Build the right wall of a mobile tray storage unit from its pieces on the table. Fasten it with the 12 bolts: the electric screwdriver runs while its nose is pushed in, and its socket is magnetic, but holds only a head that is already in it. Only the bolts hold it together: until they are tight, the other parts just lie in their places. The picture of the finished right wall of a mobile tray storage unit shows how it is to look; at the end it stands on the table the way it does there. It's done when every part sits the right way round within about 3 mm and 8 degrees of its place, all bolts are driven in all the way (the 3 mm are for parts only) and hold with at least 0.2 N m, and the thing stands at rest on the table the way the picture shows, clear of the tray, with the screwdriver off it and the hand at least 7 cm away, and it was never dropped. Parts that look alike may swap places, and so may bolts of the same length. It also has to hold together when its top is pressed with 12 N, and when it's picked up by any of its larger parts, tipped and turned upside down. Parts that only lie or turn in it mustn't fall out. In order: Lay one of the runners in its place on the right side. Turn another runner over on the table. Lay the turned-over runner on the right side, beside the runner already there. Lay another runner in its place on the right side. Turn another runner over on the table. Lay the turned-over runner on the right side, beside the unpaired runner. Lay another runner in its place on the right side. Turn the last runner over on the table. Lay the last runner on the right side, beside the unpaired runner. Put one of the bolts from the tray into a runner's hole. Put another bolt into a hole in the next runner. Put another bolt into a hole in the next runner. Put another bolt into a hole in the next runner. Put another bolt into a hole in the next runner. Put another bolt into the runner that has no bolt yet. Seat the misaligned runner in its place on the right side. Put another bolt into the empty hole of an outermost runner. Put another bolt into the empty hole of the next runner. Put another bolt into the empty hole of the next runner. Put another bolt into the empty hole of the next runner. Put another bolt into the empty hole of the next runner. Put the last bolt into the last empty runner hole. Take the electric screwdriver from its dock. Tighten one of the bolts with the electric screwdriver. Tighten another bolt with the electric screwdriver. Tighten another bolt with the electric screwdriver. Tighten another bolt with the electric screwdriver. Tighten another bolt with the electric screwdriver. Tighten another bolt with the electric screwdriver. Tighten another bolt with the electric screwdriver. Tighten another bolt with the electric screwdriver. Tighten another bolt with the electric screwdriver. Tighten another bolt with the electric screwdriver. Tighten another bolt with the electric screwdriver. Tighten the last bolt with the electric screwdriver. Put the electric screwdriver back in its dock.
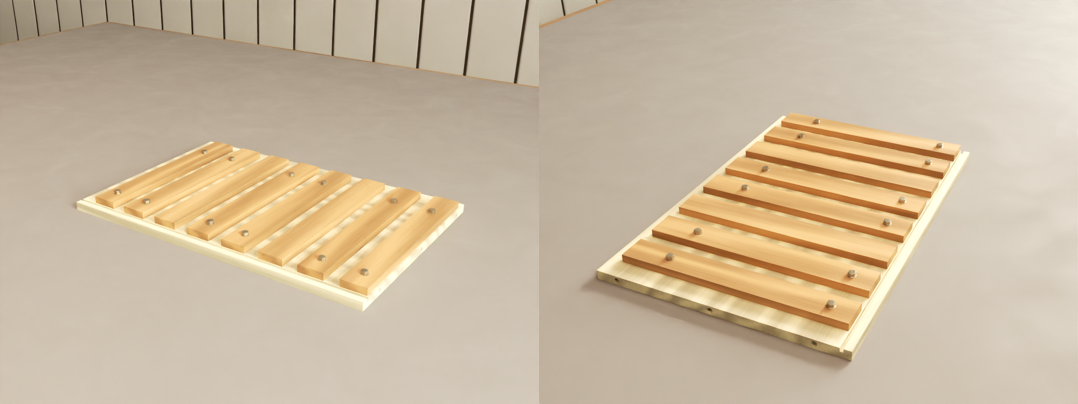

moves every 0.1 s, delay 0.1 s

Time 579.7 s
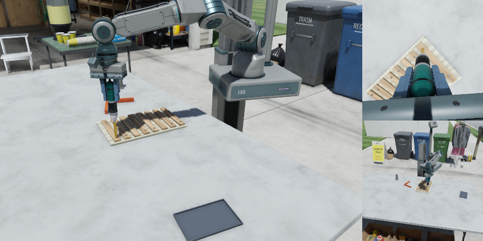C527 R440600486500600500401500517030e524530511

hold
hold
R500504500
hold
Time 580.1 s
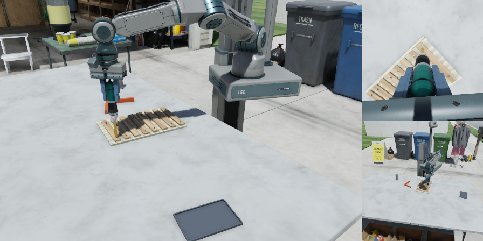C527 R440600486500600500401500517030e524530511

R500504500
hold
R500504500
hold
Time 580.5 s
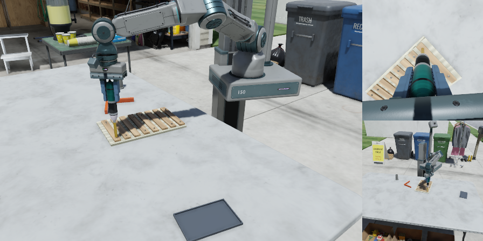C527 R440600486500600500401500517030e524530511

R500504500
hold
hold
hold
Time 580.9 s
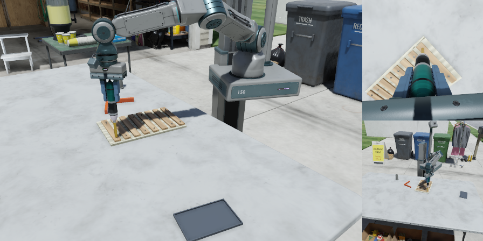C527 R440600486500600500401500517030e524530511

R500504500
hold
hold
R501504501
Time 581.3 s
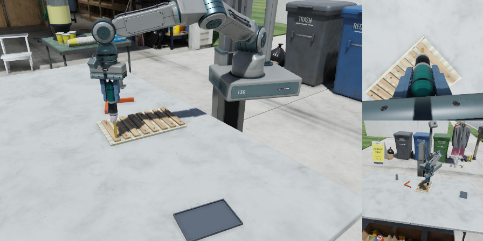C527 R440601486500600500401500517030e524530511

hold
hold
R500504500
hold
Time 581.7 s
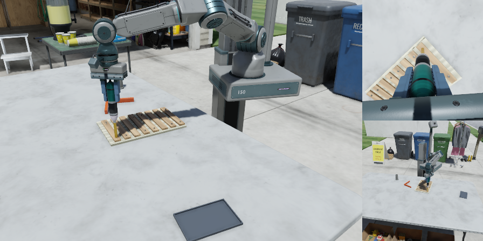C527 R441601486499600500401499517030e524530511

hold
hold
hold
R500504500
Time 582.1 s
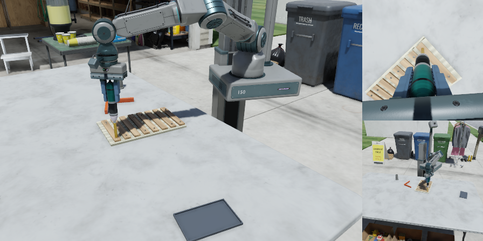C527 R440601486499600500401499517030e524530511

hold
R500504501
R500504501
hold
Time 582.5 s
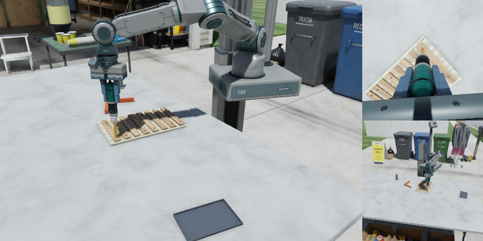C527 R440601486499600500401499517030e524530511

R500504500
hold
hold
hold
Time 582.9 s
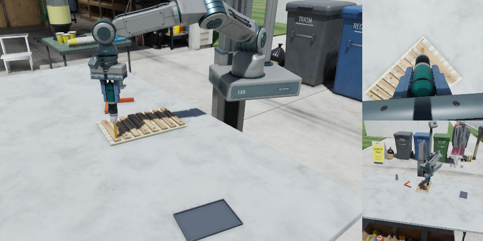C527 R440601486499600500401499517030e524530511

hold
hold
hold
hold
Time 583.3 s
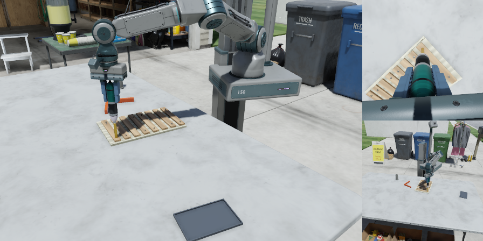C527 R440601486499600500401499517030e524530511

hold
hold
hold
hold
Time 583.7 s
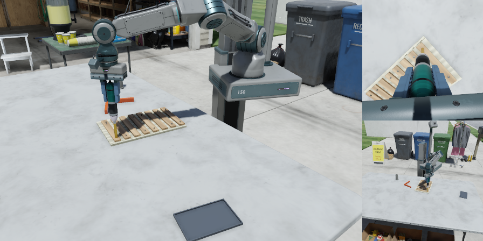C527 R440601486499600500401499516030e524530511

hold
hold
hold
hold
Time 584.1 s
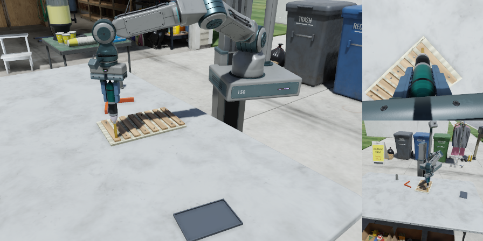C527 R440601486499600500401499517030e524530511

hold
hold
hold
hold
hold
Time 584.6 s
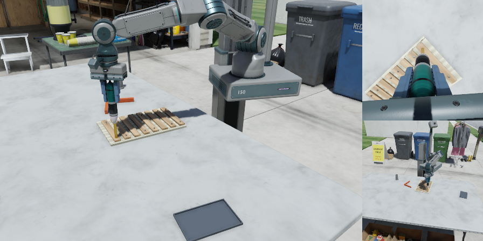C527 R440601486499600500401499517030e524530511

hold
hold
hold
hold
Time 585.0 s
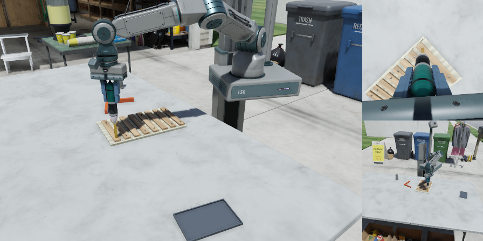C527 R440601486499600500401499517030e524530511

hold
hold
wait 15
R499503503498500499500
R496502509494500497500
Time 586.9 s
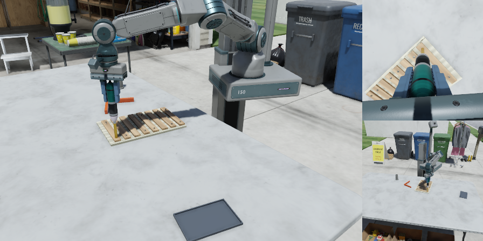C527 R440601486500600499401500516030e524530511

R494502513490500495500
R492504516488500494500
R492505516488500494500
R492507517488500495500
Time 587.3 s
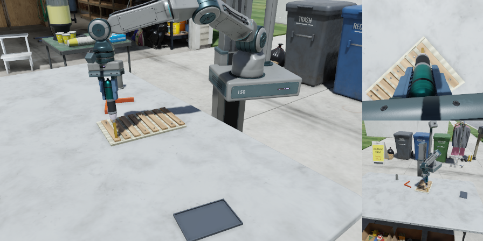C527 R437601492508598482402511515030e517526518

R492507517488500495500
R492508518488500494500
R493508516490500495500e483506516
R494507513492501496500
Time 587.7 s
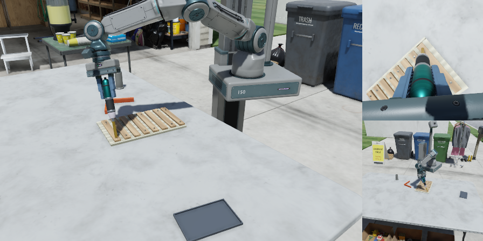C527 R434603499517592464403523512030e509526527

R496505510495501498500
R497503507498500499500
R498500505500500500500
R499497504
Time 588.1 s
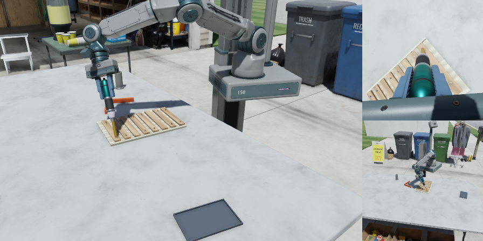C527 R433604502519589458404526511030e506528531

R498493505503500501500
R497490506504499502500
R494487511508499505500
R492486515515499508500
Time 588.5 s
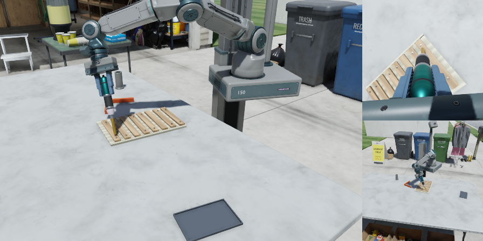C527 R431601505516592465403522512030e507526530

R492486517520500510500
R492488517522500510500
R493492515519501509500
R495497511514501506500
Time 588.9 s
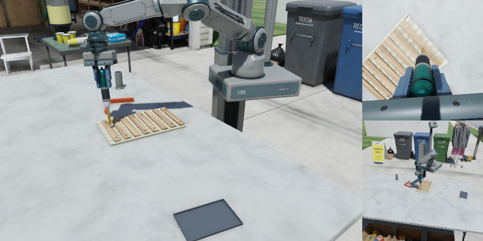C527 R428597512503600493401504516030e513525523

R497500507508501504500
hold
R500500501501500500500
hold
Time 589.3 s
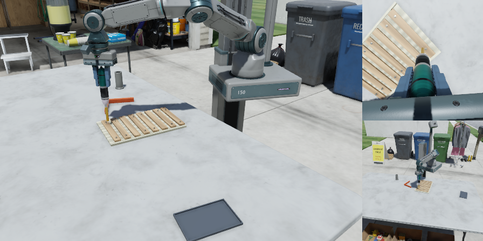C527 R427597514499600500401499517030e514526521

hold
R501499500
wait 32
R498499501
R496499502
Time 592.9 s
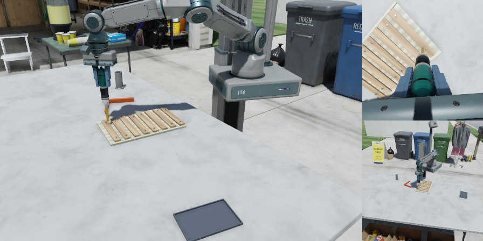C527 R427597514500600500401500517030e514527522

R494500503
R494500502
R496501502
R498502501
